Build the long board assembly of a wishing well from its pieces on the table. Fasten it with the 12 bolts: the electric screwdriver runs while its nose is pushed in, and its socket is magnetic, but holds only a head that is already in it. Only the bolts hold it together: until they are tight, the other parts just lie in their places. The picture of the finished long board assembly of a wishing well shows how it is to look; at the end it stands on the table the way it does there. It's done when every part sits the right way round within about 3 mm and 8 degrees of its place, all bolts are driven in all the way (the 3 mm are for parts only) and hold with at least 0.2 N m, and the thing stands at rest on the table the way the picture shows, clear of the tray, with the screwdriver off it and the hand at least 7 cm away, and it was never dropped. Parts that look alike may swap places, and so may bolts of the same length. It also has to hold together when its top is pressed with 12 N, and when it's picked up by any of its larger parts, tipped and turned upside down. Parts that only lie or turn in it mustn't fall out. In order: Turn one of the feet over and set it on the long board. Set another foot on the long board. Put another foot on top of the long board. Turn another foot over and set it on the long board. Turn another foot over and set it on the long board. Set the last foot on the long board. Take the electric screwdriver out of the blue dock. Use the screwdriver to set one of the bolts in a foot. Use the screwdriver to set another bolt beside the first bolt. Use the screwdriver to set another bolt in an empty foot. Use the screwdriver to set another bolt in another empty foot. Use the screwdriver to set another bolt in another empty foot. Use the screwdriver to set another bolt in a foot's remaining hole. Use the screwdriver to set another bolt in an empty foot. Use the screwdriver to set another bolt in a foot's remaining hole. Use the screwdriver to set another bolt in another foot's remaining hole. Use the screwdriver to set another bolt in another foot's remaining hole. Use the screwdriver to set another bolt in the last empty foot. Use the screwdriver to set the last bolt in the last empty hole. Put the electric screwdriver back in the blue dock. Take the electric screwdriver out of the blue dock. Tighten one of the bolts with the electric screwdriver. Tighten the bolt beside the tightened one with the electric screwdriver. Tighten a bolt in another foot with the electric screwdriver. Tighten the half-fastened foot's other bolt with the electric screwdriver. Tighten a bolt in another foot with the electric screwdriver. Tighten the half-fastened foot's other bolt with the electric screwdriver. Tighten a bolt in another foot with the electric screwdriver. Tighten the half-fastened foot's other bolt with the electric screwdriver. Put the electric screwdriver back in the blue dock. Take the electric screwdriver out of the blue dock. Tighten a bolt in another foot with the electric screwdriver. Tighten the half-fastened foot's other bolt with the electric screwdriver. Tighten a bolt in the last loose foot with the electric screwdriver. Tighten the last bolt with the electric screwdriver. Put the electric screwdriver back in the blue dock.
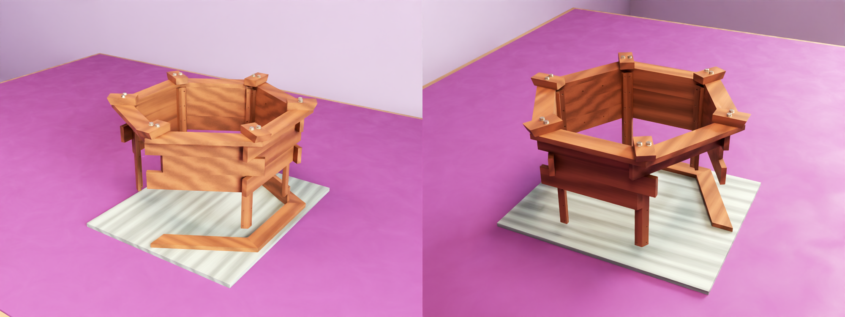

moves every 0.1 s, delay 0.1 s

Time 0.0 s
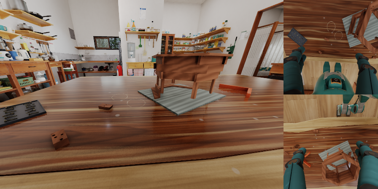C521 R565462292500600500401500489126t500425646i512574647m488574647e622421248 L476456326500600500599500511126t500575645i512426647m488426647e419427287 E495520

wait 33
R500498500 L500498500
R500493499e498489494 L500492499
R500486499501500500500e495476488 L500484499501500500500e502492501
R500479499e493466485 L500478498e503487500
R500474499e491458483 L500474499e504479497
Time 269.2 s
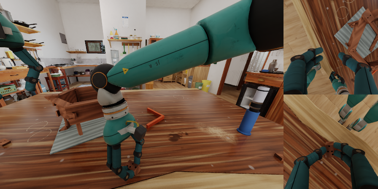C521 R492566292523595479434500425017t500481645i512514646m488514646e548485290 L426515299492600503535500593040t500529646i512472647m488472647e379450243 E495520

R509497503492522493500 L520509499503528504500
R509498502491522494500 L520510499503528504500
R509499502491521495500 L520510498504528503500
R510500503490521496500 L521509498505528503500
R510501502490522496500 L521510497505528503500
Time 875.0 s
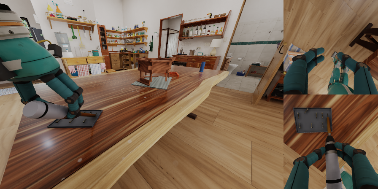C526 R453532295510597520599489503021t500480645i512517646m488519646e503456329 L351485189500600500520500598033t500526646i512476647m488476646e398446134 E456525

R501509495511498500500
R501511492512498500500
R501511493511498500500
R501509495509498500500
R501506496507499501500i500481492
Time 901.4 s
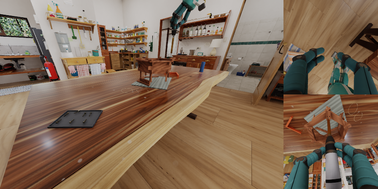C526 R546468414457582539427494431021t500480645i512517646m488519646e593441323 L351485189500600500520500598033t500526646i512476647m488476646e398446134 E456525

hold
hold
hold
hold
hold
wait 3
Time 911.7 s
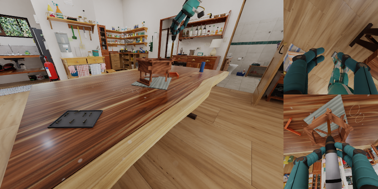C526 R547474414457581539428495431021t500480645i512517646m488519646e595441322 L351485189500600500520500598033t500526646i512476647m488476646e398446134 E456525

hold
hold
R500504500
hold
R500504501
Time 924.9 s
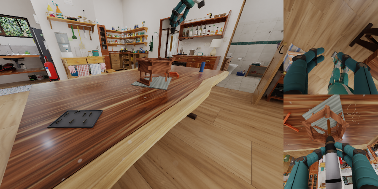C526 R543464414454582535433494426021t500480645i512517646m488519646e590441325 L351485189500600500520500598033t500526646i512476647m488476646e398446134 E456525

R471497478498473498500
R468500477498472497500
R465502474499472496500e481497509
R464503472499472496500
R462504468499471496500
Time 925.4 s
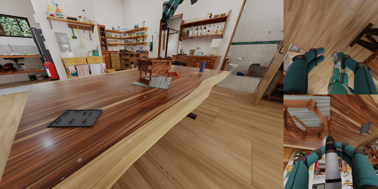C526 R527463400449586507477494403021t500480645i512517646m488519646e582439330 L351484189501600500520500598033t500526646i512476647m488476646e398445134 E456525

R462506468499472495500
R461513466500473494500
R459514465500473494500
R462514465501475494500
R463514465502476494500
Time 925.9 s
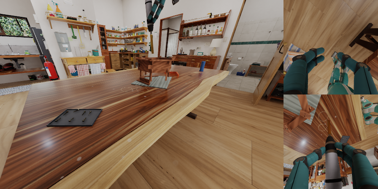C526 R506468381461590483528494404021t500480645i512517646m488519646e572439334 L351484189500600500520500598033t500526646i512476647m488476646e398445134 E456525

R465515464502477493500
R465516463503478493500
R465517462504479494500
R465517460504480494500
R465517458505481494500
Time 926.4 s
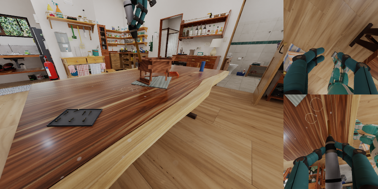C526 R487477361482595477564494423021t500480645i512517646m488519646e562440337 L351484189500600500520500598033t500526646i512476647m488476646e398445134 E456525

R466516457506482494500
R469517456507482494500e473497502
R472518456507483495500
R474519457507484495500
R474521458508485495500
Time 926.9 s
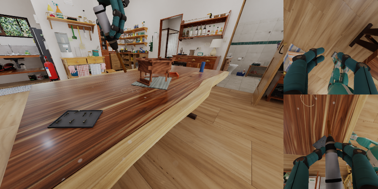C526 R471489337499599486585493448021t500480645i512517646m488519646e547441338 L351485189500600500520500598033t500526646i512476647m488476646e398446134 E456525

R474519457509486496500
R475521455509486496500e460499494
R476522455510486496500
R476522456511487497500
R477525456511488497500
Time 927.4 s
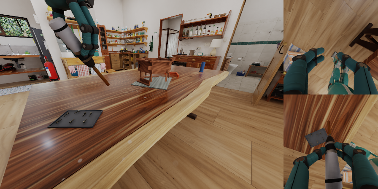C526 R458501313509599506596493472021t500480645i512517646m488519646e526442336 L351485189500600500520500598033t500526646i512476647m488476646e398446134 E456525

R477525456511489498500
R479525456512490498500
R480525457513491498500e450503469
R480526458513491499500
R480527460513492500500
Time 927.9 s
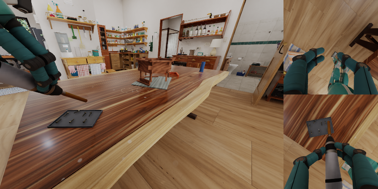C526 R446515290510595530599493489020t500480645i512517646m488519646e498444323 L351485189500600500520500598033t500526646i512476647m488476646e398446134 E456525

R482526464512493500500
R485525469511494500500
R489523477509495500500
R493522483507497500500
R496519490
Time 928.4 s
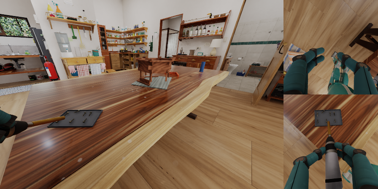C526 R438529274506587550600494499020t500481645i512517646m488519646e478451302 L351485189500600500520500598033t500526646i512476647m488476646e398446134 E456525

R497515495501499501500
R499508499
hold
R500500500
hold
hold
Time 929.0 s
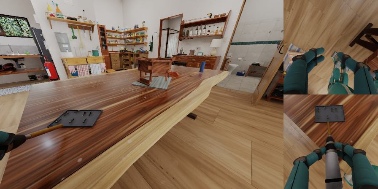C526 R437534272504586552600495500020t500481645i512517646m488519646e475455298 L351485189500600500520500598033t500526646i512476647m488476646e398446134 E456525

hold
hold
hold
hold
hold
hold
Rm500478491
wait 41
Rt500524489
hold
hold
hold
hold
hold
hold
hold
hold
hold
hold
hold
hold
hold
hold
hold
hold
hold
hold
hold
hold
hold
hold
hold
R500500503
R500501507
R501501510
R501501511
R500501510
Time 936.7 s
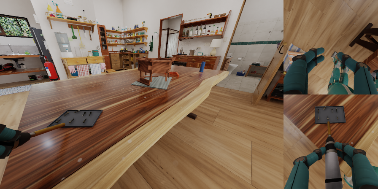C526 R437535274504586552600495500020t500480645i512517646m488518646e476455299 L351485189500600500520500598033t500526646i512476647m488476646e398446134 E456525

R499502509
R499502508
R499502506
R499502505
R499502504
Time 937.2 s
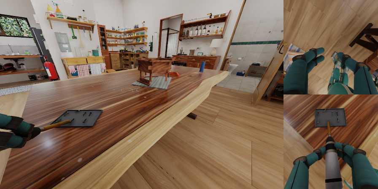C526 R437536279504586552600495500020t500480645i512517646m488518646e478456302 L351485189500600500520500598033t500526646i512476647m488476646e398446134 E456525

R500502503
R500502502
R500501501
R500501501
R500502501
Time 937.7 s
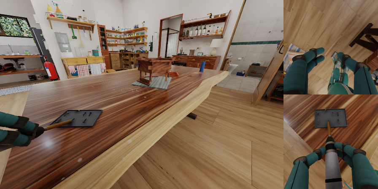C526 R437537281504586552600495500020t500480645i512517646m488518646e478457303 L351485189500600500520500598033t500526646i512476647m488476646e398446134 E456525

R499502502
R499495505495500500500
R499486511488500499500
R500483515485500500500
R500485515486500500500
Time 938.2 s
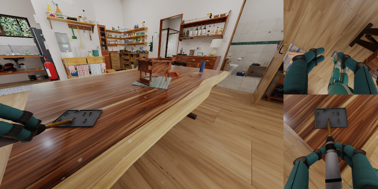C526 R436536283505590544600494501020t500480645i512517646m488518646e481456308 L351485189500600500520500598033t500526646i512476647m488476646e398446134 E456525

R500489511490500500500
R500495506
R500499504
R500500504
R500500506
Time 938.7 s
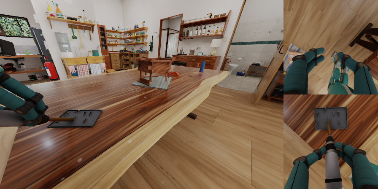C526 R436531288505595531600494502020t500480645i512517646m488518646e488454316 L351485189500600500520500598033t500526646i512476647m488476646e398446134 E456525

R501500508
R500499509
R500499509
R500499509m500477490
R500499509
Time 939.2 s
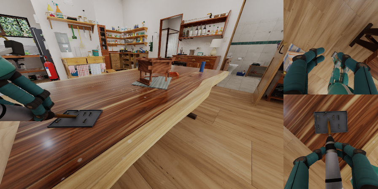C526 R436531292505595531600494502020t500480645i512517646m488518646e490454318 L351485189500600500520500598033t500526646i512476647m488476646e398446134 E456525

R500503504504500500500
R501508497509500500500
R500510492511500500500
R500510492511500500500
R500509494510500500500
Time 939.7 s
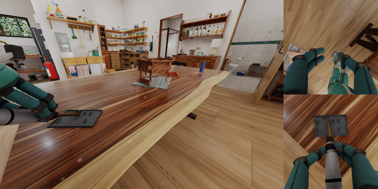C526 R437534294505591541600494501020t500480645i512517646m488518646e487455315 L351485189500600500520500598033t500526646i512476647m488476646e398446134 E456525

R500508495508500500500
R500505497505500501500
hold
R500500500501500500500
hold
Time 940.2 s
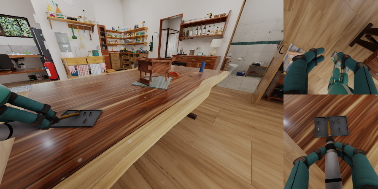C526 R437538292504586552600495500020t500480645i512517646m488518646e482457310 L351485189500600500520500598033t500526646i512476647m488476646e398446134 E456525

hold
hold
Ri500482493
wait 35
R500499501
R501500502
R501500502
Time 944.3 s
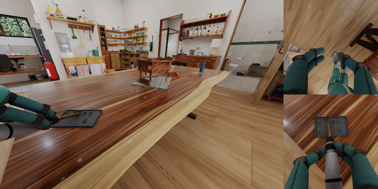C526 R437538292504585552600495500020t500480645i512517646m488518646e482457309 L351485189500600500520500598033t500526646i512476647m488476646e398446134 E456525

R500500502
R500499502
R500499502
hold
R500499502
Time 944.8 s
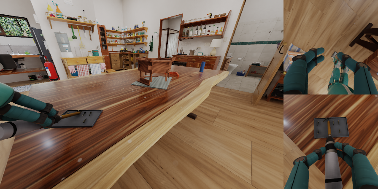C526 R437538293504585552600495500020t500480645i512517646m488518646e483457310 L351485189500600500520500598033t500526646i512476647m488476646e398446134 E456525

hold
R500500502
R500500502
hold
hold
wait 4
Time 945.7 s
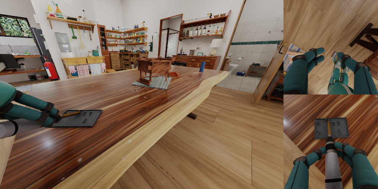C526 R437538294504585552600495500020t500480645i512517646m488518646e483457311 L351485189500600500520500598033t500526646i512476647m488476646e398446134 E456525

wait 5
R501501501
R501503500502501500500
R501504499504502503500
R501505499504504508500e498499497
R501505499504503507500
R500504500504499498500
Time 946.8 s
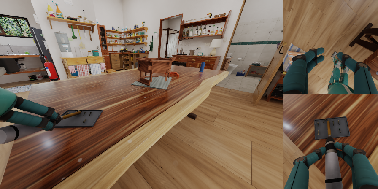C526 R437540293500583556600502497020t500480645i512517646m488518646e482457309 L351485189500600500520500598033t500526646i512476647m488476646e398446134 E456525

R499504500504496489500
R498503500504495486500
R499504501503496490500
R501505501504500500500
R501505501505502507500
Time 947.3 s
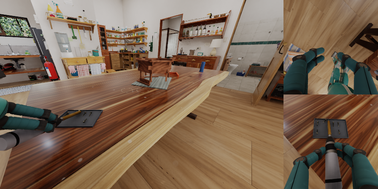C526 R437542292509578561599487502020t500480645i512517646m488518646e478459303 L351485189500600500520500598033t500526646i512476647m488476646e398446134 E456525

R501506501505502507500
R500506501504502504500
R500504502502501502500
R500501502
R501499500
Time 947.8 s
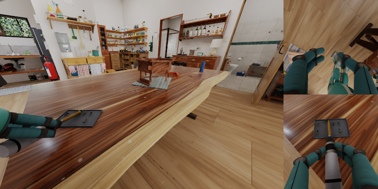C526 R437544292504575566600496499020t500480645i512517646m488518646e477461301 L351485189500600500520500598033t500526646i512476647m488476646e398446134 E456525

R501498498
R500496497
R500494494
R501493491
R504492489
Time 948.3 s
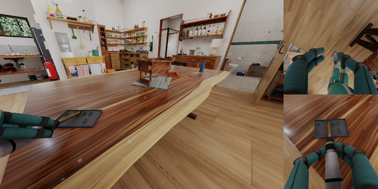C526 R437542290504575566600496499020t500480645i512517646m488518646e476460301 L351485189500600500520500598033t500526646i512476647m488476646e398446134 E456525

R507492486
R508494487
hold
hold
R500500500
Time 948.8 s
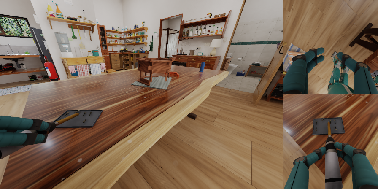C526 R440539285504575566600496499020t500480645i512517646m488518646e475459299 L351485189500600500520500598033t500526646i512476647m488476646e398446134 E456525

hold
hold
hold
hold
hold
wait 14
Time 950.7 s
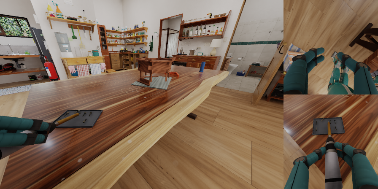C526 R440539285504575566600496499020t500480645i512517646m488518646e475459299 L351485189500600500520500598033t500526646i512476647m488476646e398446134 E456525

hold
hold
hold
hold
hold
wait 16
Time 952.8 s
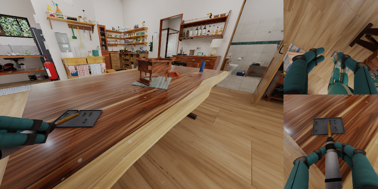C526 R440539285504575566600496499020t500480645i512517646m488518646e475459299 L351485189500600500520500598033t500526646i512476647m488476646e398446134 E456525

hold
hold
hold
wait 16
Ri500483493
hold
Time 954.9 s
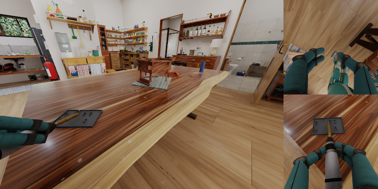C526 R440539285504575566600496499020t500480645i512517646m488518646e475459299 L351485189500600500520500598033t500526646i512476647m488476646e398446134 E456525

hold
hold
hold
hold
hold
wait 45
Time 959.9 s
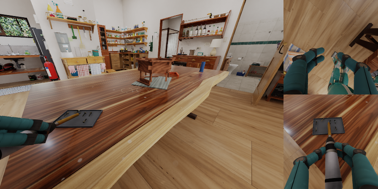C526 R440539285504575566600496499020t500480645i512517646m488518646e475459299 L351485189500600500520500598033t500526646i512476647m488476646e398446134 E456525

hold
hold
Rm500477489
hold
hold
Rm500477490
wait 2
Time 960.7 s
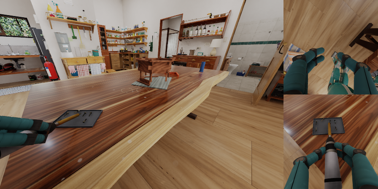C526 R440539285504575566600496499020t500480645i512517646m488518646e475459299 L351485189500600500520500598033t500526646i512476647m488476646e398446134 E456525

hold
hold
hold
hold
hold
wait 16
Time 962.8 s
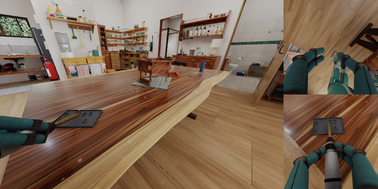C526 R440539285504575566600496499020t500480645i512517646m488518646e475459299 L351485189500600500520500598033t500526646i512476647m488476646e398446134 E456525

hold
hold
hold
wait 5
R500492501499500500500
R500481503498501500500
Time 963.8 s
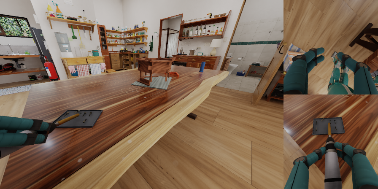C526 R440539285504575566600496499020t500480645i512517646m488518646e475459299 L351485189500600500520500598033t500526646i512476647m488476646e398446134 E456525

R502469509495503500500
R506459515490504500500
R510457523487506500500
R515461531486508501500
R519466536486509501500
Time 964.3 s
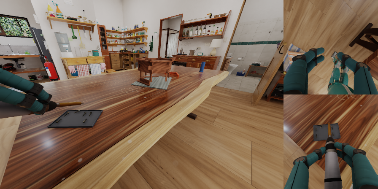C526 R442523291507583555600496494020t500480645i512517646m488518646e485447311 L351485189500600500520500598033t500526646i512476647m488476646e398446134 E456525

R521468539486509502500
R522469541486510502500
R522471540487512502500
R522472541488513503500e548490520
R522473541488513503500
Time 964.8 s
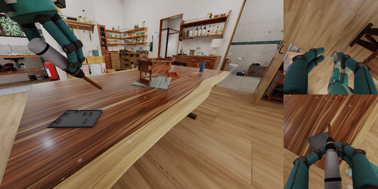C526 R453506311512595529597495476020t500480645i512517646m488518646e511440330 L351485189500600500520500598033t500526646i512476647m488476646e398446134 E456525

R523473541489513504500
R524474542490514505500
R525475542490515505500
R526476542491516505500
R527478542492517505500
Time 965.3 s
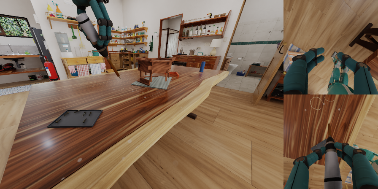C526 R466492334508600505588495453020t500480645i512517646m488518646e535438337 L351485189500600500520500598033t500526646i512476647m488476646e398446134 E456525

R528478542492517506500
R529479541493518506500e528497499
R529479540494519506500
R530479539494520507500
R533481538495520507500
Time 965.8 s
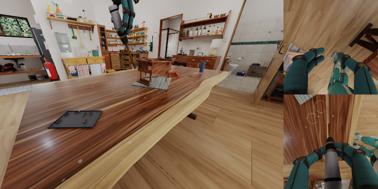C526 R481481356496599490568495427020t500480645i512517646m488518646e552438337 L351485189500600500520500598033t500526646i512476647m488476646e398447134 E456525

R534480537496521507500
R536481536497523506500
R536482534498523506500
R538482534498524507500
R538483532499525507500
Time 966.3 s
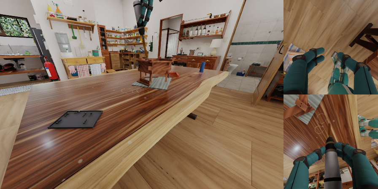C526 R499471377478597487534495406020t500480645i512516646m488518646e564438336 L351486189500600500520500598033t500526646i512476647m488476646e398447134 E456525

R539485531500526506500
R539487529501527506500
R538490527501527505500
R538493527501528505500
R537496526501528504500
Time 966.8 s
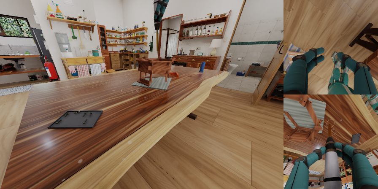C526 R519463394463593501486496401020t500480645i512516646m488518646e574438332 L351486189500600500520500598033t500526646i512476647m488476646e398447134 E456525

R535498523502527504500
R533499521503527503500
R529499518502525502500
R524500516502522502500
R518503513502519502500
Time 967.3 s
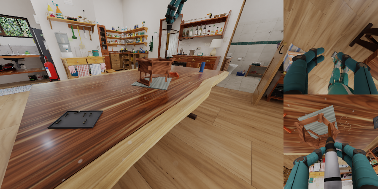C526 R538463407463590523440496420020t500480645i512516646m488518646e583439329 L351486189500600500520500598033t500526646i512476647m488476646e398447134 E456525

R513507509501516501500
R509511506501511500500
R505513504
R502509502
R500503500
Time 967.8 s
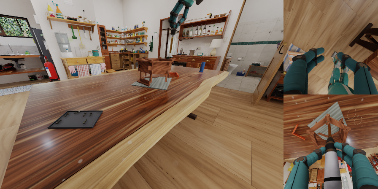C526 R544467412469589534422496438020t500480645i512516646m488518646e588440327 L351486189500600500520500598033t500526646i512476647m488476646e398447134 E456525

hold
R500499499
hold
hold
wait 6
Rt500525489
